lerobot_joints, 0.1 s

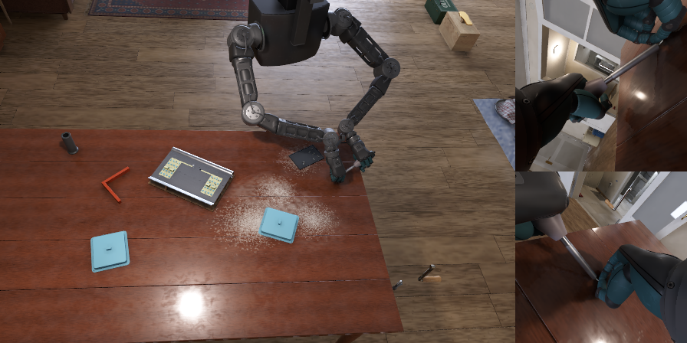R joints 53 12 -77 75 20 -66 66, 598 32 -5, 0 0 -100, 100 7 0, 0, tips 17 41 106, 20 50 107, 7 45 63, -10 43 56. L joints 57 40 -98 96 -21 -69 81, 613 193 23, 56 39 -74, -83 26 -49, 0, tips 36 -63 103, 20 -35 71, 5 -33 70, -9 -31 65. Torso joints 398. Base. Camera 1368 -804 1419, -52 29 -80, 38 92 8
{"right_j1.pos": 53.1, "right_j2.pos": 11.5, "right_j3.pos": -77.4, "right_j4.pos": 74.7, "right_j5.pos": 20.4, "right_j6.pos": -65.9, "right_j7.pos": 65.9, "right_grip.pos": 0, "right_thumb_x.pos": 17.4, "right_thumb_y.pos": 40.7, "right_thumb_z.pos": 105.9, "right_index_x.pos": 19.5, "right_index_y.pos": 50.0, "right_index_z.pos": 107.1, "right_middle_x.pos": 6.7, "right_middle_y.pos": 44.7, "right_middle_z.pos": 62.7, "right_ring_x.pos": -10.0, "right_ring_y.pos": 43.0, "right_ring_z.pos": 56.2, "left_j1.pos": 57.0, "left_j2.pos": 39.8, "left_j3.pos": -98.0, "left_j4.pos": 96.4, "left_j5.pos": -21.2, "left_j6.pos": -69.1, "left_j7.pos": 81.2, "left_grip.pos": 0, "left_thumb_x.pos": 35.8, "left_thumb_y.pos": -62.9, "left_thumb_z.pos": 103.0, "left_index_x.pos": 19.5, "left_index_y.pos": -35.2, "left_index_z.pos": 70.7, "left_middle_x.pos": 5.5, "left_middle_y.pos": -33.4, "left_middle_z.pos": 70.5, "left_ring_x.pos": -9.0, "left_ring_y.pos": -30.5, "left_ring_z.pos": 65.0, "t1.pos": 398.3, "forward.pos": 0.0, "left.pos": 0.0, "turn_left.pos": 0.0}

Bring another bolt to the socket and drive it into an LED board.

{"right_j1.pos": 53.1, "right_j2.pos": 11.5, "right_j3.pos": -77.5, "right_j4.pos": 74.8, "right_j5.pos": 20.5, "right_j6.pos": -65.9, "right_j7.pos": 65.9, "right_grip.pos": 0, "right_thumb_x.pos": 20.6, "right_thumb_y.pos": 60.6, "right_thumb_z.pos": 91.4, "right_index_x.pos": 23.6, "right_index_y.pos": 32.5, "right_index_z.pos": 92.9, "right_middle_x.pos": 6.7, "right_middle_y.pos": 44.8, "right_middle_z.pos": 63.1, "right_ring_x.pos": -10.0, "right_ring_y.pos": 42.9, "right_ring_z.pos": 56.5, "left_j1.pos": 57.6, "left_j2.pos": 39.4, "left_j3.pos": -98.4, "left_j4.pos": 96.7, "left_j5.pos": -20.6, "left_j6.pos": -69.9, "left_j7.pos": 80.6, "left_grip.pos": 0, "left_thumb_x.pos": 34.8, "left_thumb_y.pos": -64.3, "left_thumb_z.pos": 101.9, "left_index_x.pos": 21.5, "left_index_y.pos": -44.1, "left_index_z.pos": 56.7, "left_middle_x.pos": 5.2, "left_middle_y.pos": -46.5, "left_middle_z.pos": 59.6, "left_ring_x.pos": -10.2, "left_ring_y.pos": -43.5, "left_ring_z.pos": 52.0, "t1.pos": 397.7, "forward.pos": 0.0, "left.pos": 0.0, "turn_left.pos": 0.0}
